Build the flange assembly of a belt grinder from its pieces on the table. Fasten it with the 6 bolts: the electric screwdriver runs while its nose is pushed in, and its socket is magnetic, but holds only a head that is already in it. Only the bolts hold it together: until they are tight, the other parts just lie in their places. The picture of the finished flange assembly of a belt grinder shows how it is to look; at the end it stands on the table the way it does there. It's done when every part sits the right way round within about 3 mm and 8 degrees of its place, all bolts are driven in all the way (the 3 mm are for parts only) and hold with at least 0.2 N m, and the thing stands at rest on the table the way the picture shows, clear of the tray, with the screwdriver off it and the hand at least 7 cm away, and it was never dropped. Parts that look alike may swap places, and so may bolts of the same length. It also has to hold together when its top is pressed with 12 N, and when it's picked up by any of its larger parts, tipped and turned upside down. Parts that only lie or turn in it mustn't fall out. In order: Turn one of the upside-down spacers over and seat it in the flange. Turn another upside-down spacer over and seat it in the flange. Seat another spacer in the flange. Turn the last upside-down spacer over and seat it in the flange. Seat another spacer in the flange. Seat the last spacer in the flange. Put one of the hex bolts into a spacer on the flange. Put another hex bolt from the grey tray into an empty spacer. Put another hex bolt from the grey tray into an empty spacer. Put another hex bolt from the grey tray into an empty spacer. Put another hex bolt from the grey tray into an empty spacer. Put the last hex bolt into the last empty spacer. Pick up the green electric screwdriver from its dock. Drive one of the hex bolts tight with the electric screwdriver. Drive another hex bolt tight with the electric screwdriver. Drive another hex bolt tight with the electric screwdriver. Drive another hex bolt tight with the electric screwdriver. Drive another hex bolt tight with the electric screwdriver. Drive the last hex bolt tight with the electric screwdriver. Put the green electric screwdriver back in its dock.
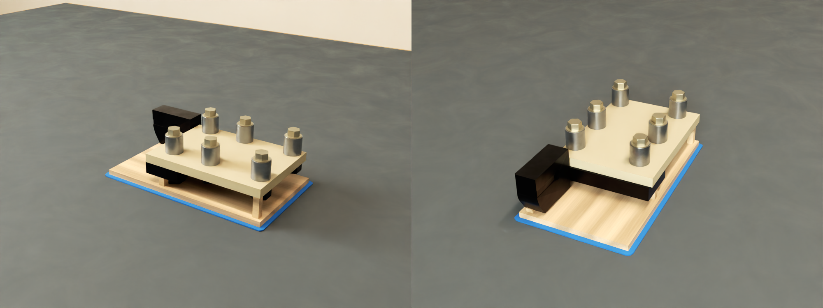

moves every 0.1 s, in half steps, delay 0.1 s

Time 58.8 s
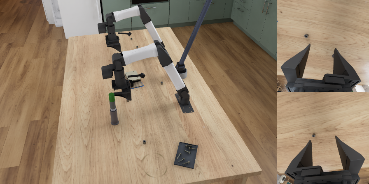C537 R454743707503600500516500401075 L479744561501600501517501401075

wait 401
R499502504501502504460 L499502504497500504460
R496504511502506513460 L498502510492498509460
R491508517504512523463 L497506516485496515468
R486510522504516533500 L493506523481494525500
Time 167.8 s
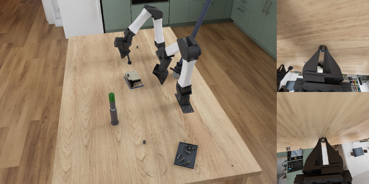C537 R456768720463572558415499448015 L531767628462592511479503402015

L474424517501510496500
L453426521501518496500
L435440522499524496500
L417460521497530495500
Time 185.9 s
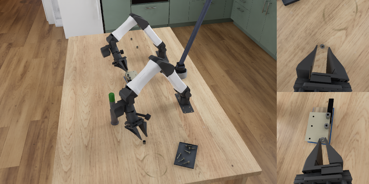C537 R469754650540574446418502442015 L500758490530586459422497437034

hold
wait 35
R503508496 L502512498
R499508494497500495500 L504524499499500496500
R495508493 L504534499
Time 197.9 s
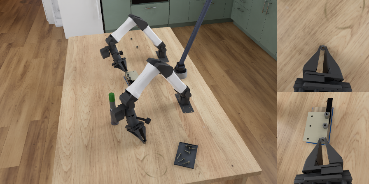C537 R468756649540573445418502443015 L500764490531586460422499437014

R505504497 L499464526531504516500
L500474533535504517500
L499480536535504519500
L497482538535504521500
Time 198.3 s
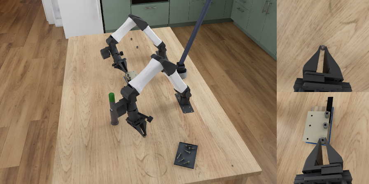C537 R469757649541573445418502443015 L501759497522596481420506440014

L496486540535504521500
L496488542535504521500
L496492544535504521500
L493492546532502523500
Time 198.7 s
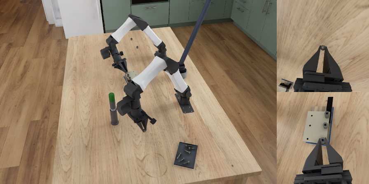C537 R469757649541573445418502442015 L501758504512599502418511443014

L491494545532502525500
L491498545532500525500
L489500545532500525500
L485502544532500526500
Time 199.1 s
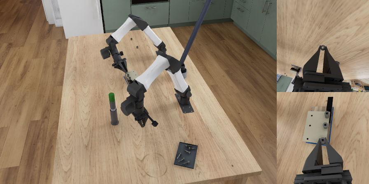C537 R469757649541573445418502442015 L498759513497597525416511447014

L482502541531500528500
L480502539529498530500
L481506537527496530500
L481512535527496530500
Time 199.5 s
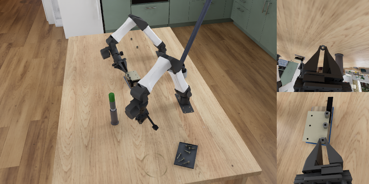C537 R469757649541573445418502443015 L495760521480587544415507448014

L484516530524496525500
L486518522518496522500
L491524515513496515500
L496530509
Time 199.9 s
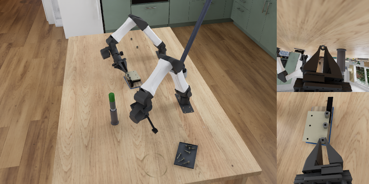C537 R469757649541573445418502442015 L491763527464574557415500447014

L501528504
L504522503502500498500
L504516503
hold
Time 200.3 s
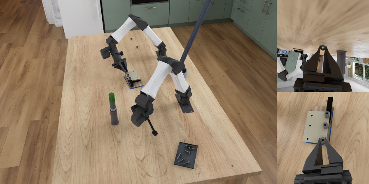C537 R469757649541573445418502442015 L491767528463573558416500446014

hold
L502508502
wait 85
R502500498498500500516 L502508500502500498520
hold
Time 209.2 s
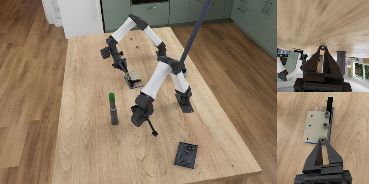C537 R469757649540573445418502443015 L491767528463573558416500446015

hold
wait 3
R500496498 L502502500500500500500
R498474498498500502500 L500480500498502500500
R496448497497500506500 L501454504494502499500
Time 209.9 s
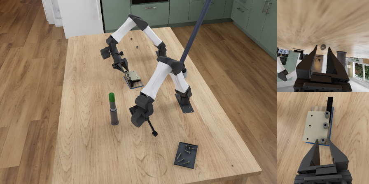C537 R469756649541573445418503443031 L491767528464573558416501446034

R485434515497500514500 L515444517490504488500
R476438538498500520500 L527448538486508477500
R471456568501500529500 L536460546481510470500
R471476586502500533504 L543468543480510468500
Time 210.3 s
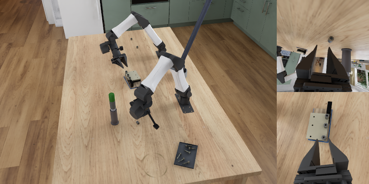C537 R466748654535576445418496443031 L495759533474579555414507449034

R476490601503500535500 L546476533478508467500
R479498606507498536500 L546482527476506467500
R481504608509498536500 L541486520471506470500
R483506611511498537500 L534486513469504472500
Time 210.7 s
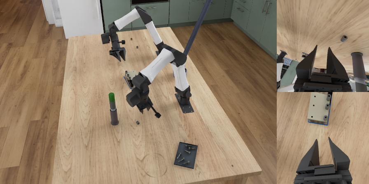C537 R461747673517583447421479442035 L503755539494590543414518451034

R489506612516498536500 L528488503468504475500
R493506611518498534500 L519492496466504477500
R501506612520498532500 L514498491466504477500
R507506611523498531500 L505504487465504479500
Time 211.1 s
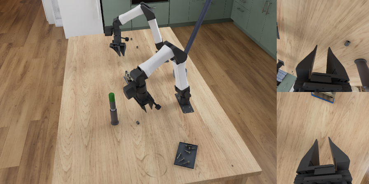C537 R458749697495590457429467438035 L507754538513597519416521449034

R513508612525500527500 L493506482463504483500
R517508611526500525500 L484508479462504485500
R523510610528498522500 L474510477461502488500
R530510610531498520500 L464512475459502492500
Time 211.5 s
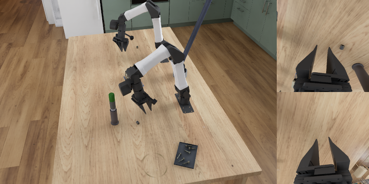C537 R461750716482594470434466433035 L506754535522597497417518447034

R536510609531500518500 L452514474458504496500
R543508606532500514500 L447518478460504496500
R550508601534500513500 L449520480464504497500
R555508596535500509500 L452522483467502500500
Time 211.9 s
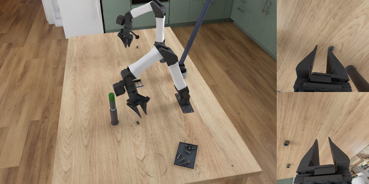C537 R467752737472595490437474427035 L498757531526592472416506445034

R562510591533502506500 L460518486473502501500
R561512585532502502500 L467516492479502502500
R559516573531502500500 L478510496487502502500
R551518561527502499500 L486506497492502500500
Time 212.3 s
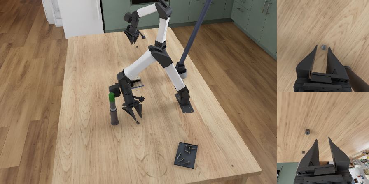C537 R479755754469594511437488423035 L491760528525587457416497446034

R541522543518502499500 L490504498
R526522525510500500500
R514522513504500499500
R507518505
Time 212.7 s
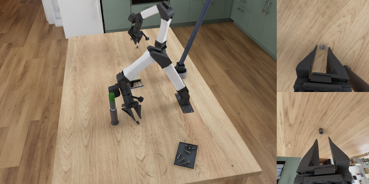C537 R485759761469593521437496423035 L491761528525586455415497447034

R504512501500500498500
hold
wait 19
R502508500 L494504499
R502522498500498498500 L500516498500496500500
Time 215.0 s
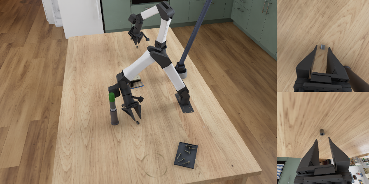C537 R485760761469593521437496423035 L491761528525586455415497447034

R502536498501498496500 L505530497502496498500
R503542496501498496500 L506534499502496498500
R500536498 L506530499
R502526498 L506524499
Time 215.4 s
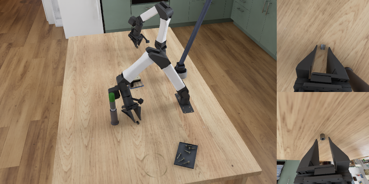C537 R485765761470593521437497422035 L491765528525586456416497445034

R502518500 L506518499
R502512498
hold
hold
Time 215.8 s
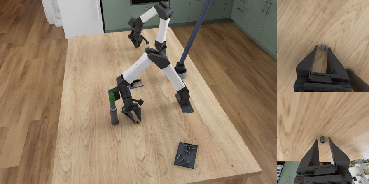C537 R485768761470593521437497422035 L491766528525586456416497445034

hold
R502506500500500498476 L504510499502498498476
hold
L504510501
hold
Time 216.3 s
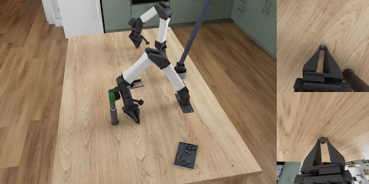C537 R486768761470593521437498422015 L491766528526586457416497445015

hold
hold
R502506500500498498490 L504510501500498498490
hold
hold
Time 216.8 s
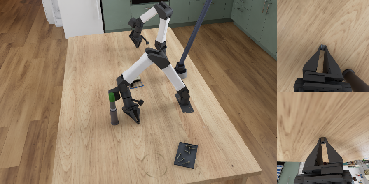C537 R486768761470593521438498422014 L491766528526586456416497445014

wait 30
L502508500
L500486500500500500500
L494456501500500502500
L486426509500500510500
L477408526500498520500
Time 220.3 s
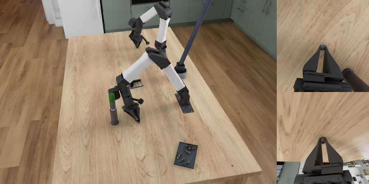C537 R486768761470593521438498422014 L491763528527586457416498445014

L472424548501498529500
L467460567503498535500
L467488577507496538500
L468496581508496540500
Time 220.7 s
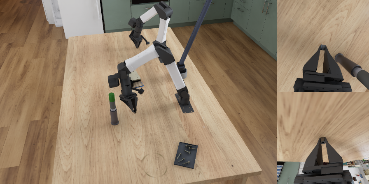C537 R486768761470593521438498422014 L485752538510590458419483444014

L471496584511496539500
L473496586513496539500
L475496589517496538500
L476496593519496538500
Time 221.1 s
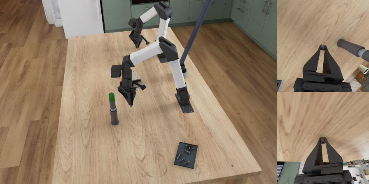C537 R486768761470593521438498422014 L479752556485593466428467439014

L478496593521498537500
L482496594524500535500
L485494597526500534500
L489494598528500532500
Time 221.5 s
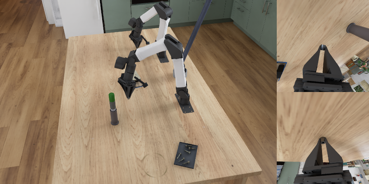C537 R486768761470593521438498422014 L475752572467592478436461434014

L495494601531500528500
L499494602532502526500
L503492602534504525500
L506492603536504523500
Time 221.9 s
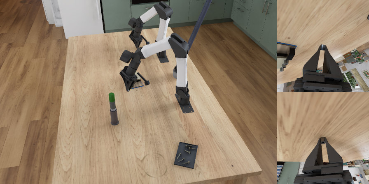C537 R486768761470593521438498422014 L474751591450587496443464427014

L513490602537504521500
L519490601537506519500
L528490599538508515500
L532490598540508514500
